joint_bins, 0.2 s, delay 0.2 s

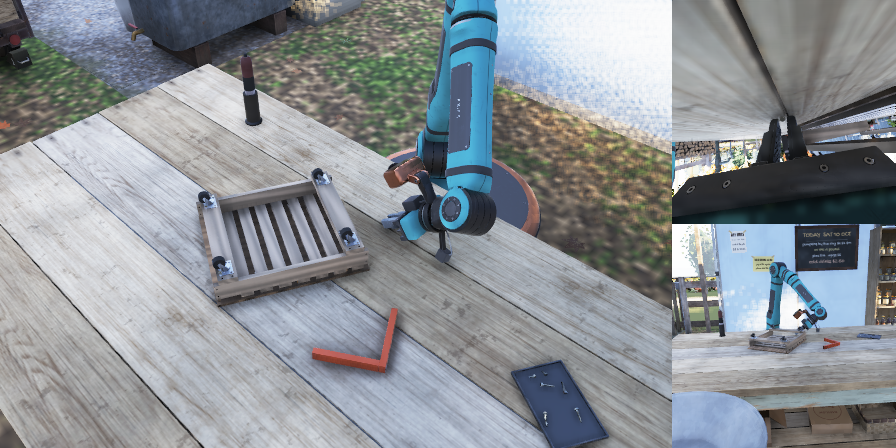R joints -39 6 123 -39 90 143, 501 172 16, 1 -80 -60, 100 1 0, 11. Base. Camera 1261 757 889, -52 -52 -68, -69 72 -1

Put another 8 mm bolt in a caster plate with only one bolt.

128 128 128 128 128 128 23 128 128 128
